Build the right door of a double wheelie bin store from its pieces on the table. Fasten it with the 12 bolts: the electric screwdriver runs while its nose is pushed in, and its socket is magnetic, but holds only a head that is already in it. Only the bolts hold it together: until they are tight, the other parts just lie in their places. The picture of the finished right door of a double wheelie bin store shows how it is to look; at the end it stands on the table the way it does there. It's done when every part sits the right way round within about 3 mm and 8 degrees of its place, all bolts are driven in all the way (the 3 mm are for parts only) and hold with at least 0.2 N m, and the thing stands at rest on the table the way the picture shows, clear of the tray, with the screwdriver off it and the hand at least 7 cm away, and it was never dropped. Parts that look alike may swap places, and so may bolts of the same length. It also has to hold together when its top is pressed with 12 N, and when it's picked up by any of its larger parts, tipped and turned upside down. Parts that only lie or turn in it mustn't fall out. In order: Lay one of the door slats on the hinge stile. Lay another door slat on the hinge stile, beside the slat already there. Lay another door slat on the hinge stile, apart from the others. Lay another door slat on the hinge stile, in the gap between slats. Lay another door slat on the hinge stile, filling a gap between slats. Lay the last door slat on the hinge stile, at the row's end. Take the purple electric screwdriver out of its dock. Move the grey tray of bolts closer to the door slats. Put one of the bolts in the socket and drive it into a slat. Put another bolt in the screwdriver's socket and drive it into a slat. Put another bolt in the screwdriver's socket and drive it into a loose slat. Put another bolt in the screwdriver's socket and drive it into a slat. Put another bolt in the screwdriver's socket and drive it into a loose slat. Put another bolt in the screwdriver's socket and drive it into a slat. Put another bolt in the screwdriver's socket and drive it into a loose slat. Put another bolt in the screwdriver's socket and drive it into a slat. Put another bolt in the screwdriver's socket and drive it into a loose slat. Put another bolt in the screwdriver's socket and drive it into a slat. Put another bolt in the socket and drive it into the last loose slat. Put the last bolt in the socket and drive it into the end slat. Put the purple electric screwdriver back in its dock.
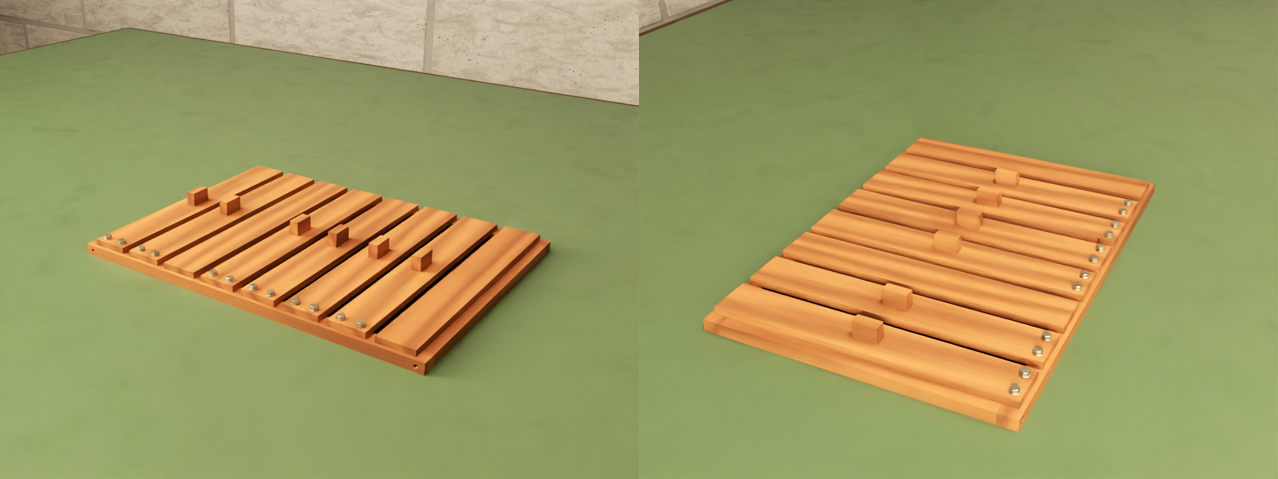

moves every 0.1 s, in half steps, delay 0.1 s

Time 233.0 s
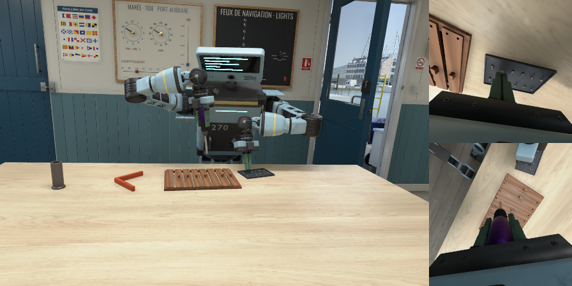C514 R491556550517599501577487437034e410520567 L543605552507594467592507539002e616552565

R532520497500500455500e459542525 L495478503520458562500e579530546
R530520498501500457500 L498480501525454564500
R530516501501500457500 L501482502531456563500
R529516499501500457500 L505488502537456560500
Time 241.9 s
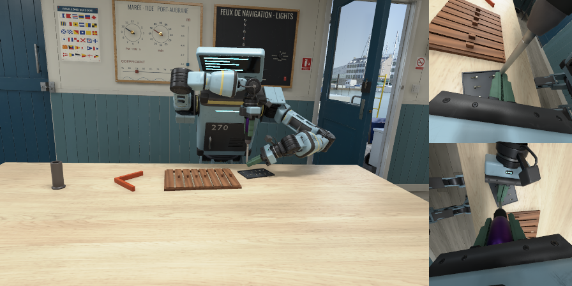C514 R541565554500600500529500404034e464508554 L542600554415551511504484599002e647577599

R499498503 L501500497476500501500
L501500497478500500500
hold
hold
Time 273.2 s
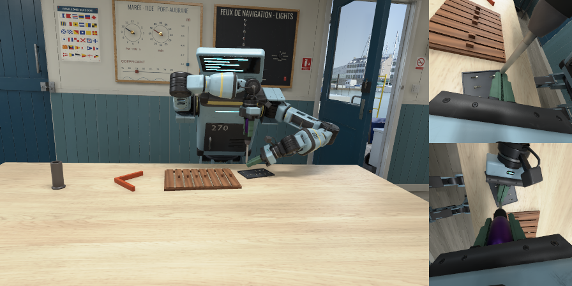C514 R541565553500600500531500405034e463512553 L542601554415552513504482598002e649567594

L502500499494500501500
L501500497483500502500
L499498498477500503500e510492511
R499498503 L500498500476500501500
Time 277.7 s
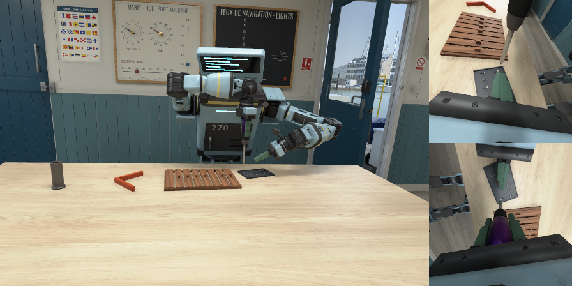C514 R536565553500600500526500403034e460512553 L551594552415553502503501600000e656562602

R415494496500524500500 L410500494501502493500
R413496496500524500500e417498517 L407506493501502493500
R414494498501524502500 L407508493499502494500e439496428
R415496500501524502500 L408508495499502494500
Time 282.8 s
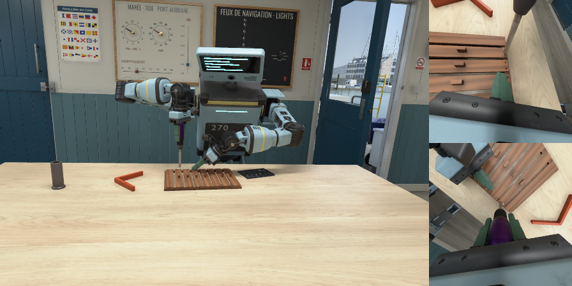C514 R464572549499600500458500409034e395524582 L479606546426567506509501600000e595563563

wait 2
R500502500
R500500500
R501498502
R499498503
hold
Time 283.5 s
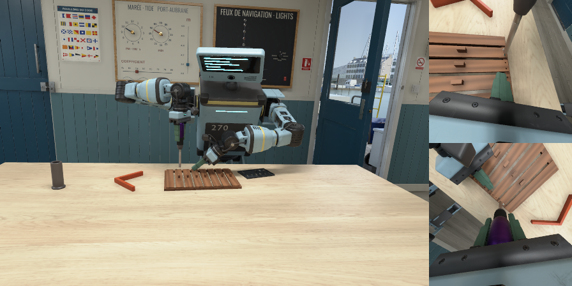C514 R464572549499600500458500409034e395524582 L479606546426567506509501600000e595563562

R502498499
R502500499
R499502498
hold
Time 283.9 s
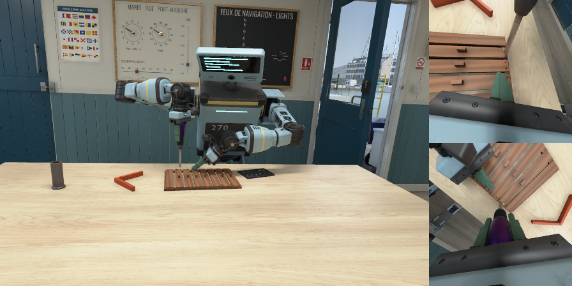C514 R464573549499600500458500409034e395524582 L479606546426567506509501600000e595563562

hold
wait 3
R500502500
R500508500
R500512500
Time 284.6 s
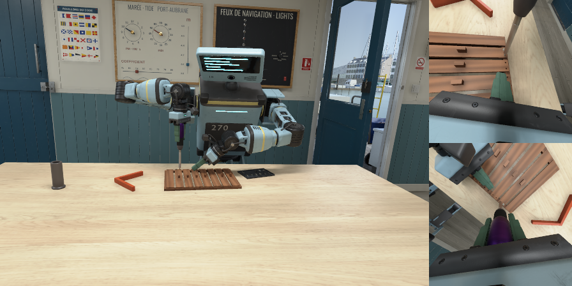C514 R464573549499600500458500409034e395524582 L479606546426567506509501600000e595563562

R500514500
R500516500
R500512500
hold
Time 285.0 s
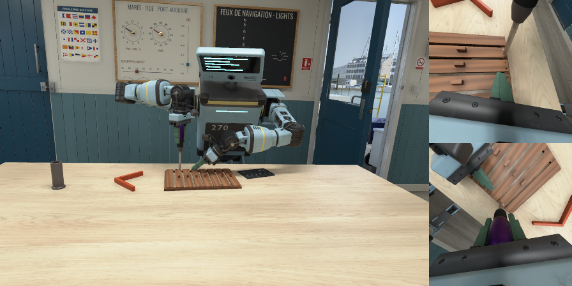C514 R464575549499600500458500409034e395525582 L479606546426567506509501600000e595563563

hold
hold
hold
R500510500
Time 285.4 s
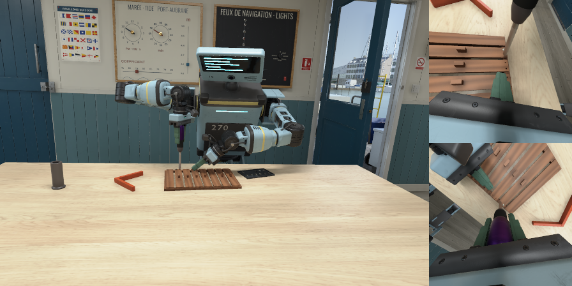C514 R464575549499600500458500409034e395525582 L479606546426567506509501600000e595563563

hold
hold
hold
hold
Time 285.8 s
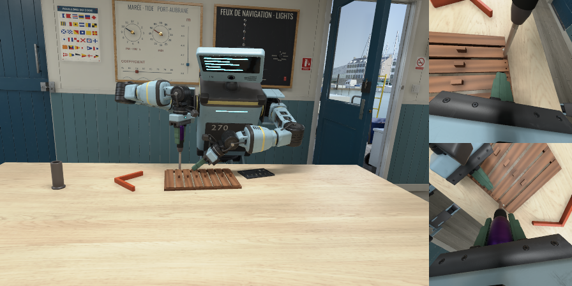C514 R464575549499600500458500409034e395525582 L479606546426567506509501600000e595563563

hold
R499510498
hold
hold
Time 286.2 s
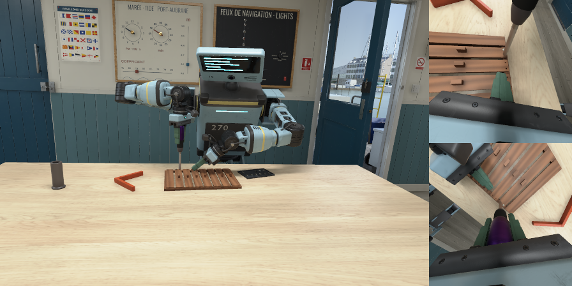C514 R464576549499600500458500409034e395525582 L479606546426567506509501600000e595563563

R500508500
hold
hold
R500510500
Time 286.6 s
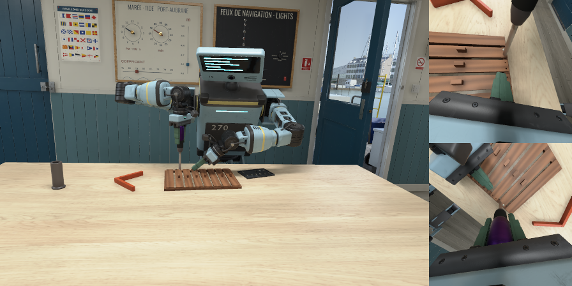C514 R464576549499600500458500409034e395525582 L479606546426567506509501600000e595563563

hold
hold
hold
hold
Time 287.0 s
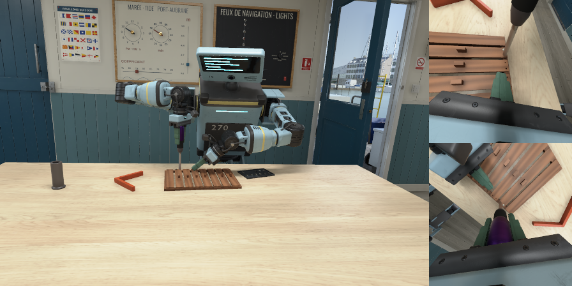C514 R464576549499600500458500409034e395525582 L479606546426567506509501600000e595563563

hold
hold
R499510498
hold
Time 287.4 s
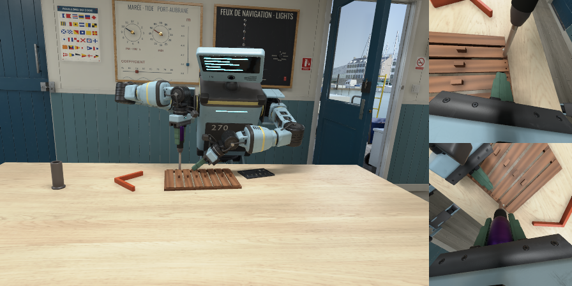C514 R464576549499600500458500409034e395525582 L479606546426567506509501600000e595563563

hold
hold
hold
hold
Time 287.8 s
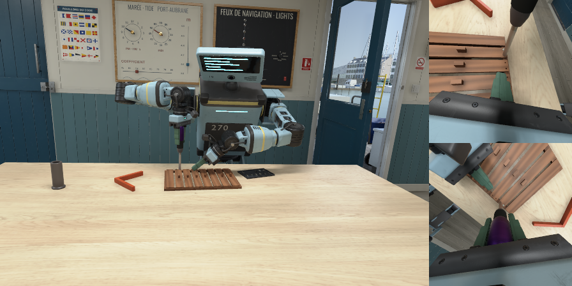C514 R464576549499600500458500409034e395525582 L479606546426567506509501600000e595563563

hold
hold
hold
hold
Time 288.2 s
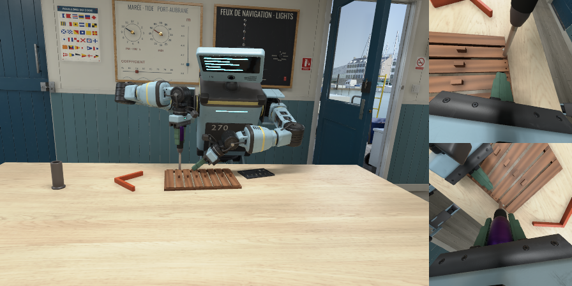C514 R464576549499600500458500409034e394525582 L479606546426567506509501600000e595563563

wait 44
R500506500
R500500500
R500492500
R499486498
R499478498
